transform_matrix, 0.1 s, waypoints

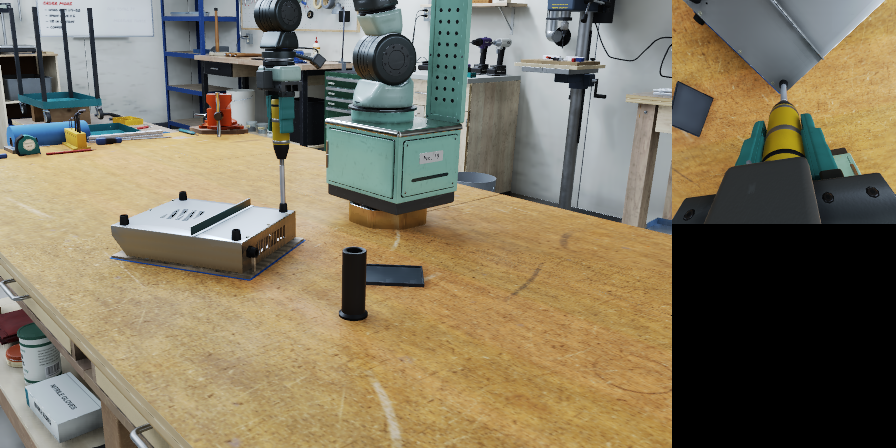R 307 -12 1011, 1 4 -100, -7 -100 -4, 36. Camera 1094 1133 1217, -61 -74 -29, -78 63 1
matrix: 0.998 -0.070 0.009 0.307 -0.070 -0.997 0.037 -0.012 0.006 -0.038 -0.999 1.011; gripper: 0.036

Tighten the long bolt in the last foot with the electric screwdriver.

matrix: 0.997 -0.071 0.007 0.306 -0.071 -0.997 0.012 -0.006 0.006 -0.012 -1.000 1.011; gripper: 0.026
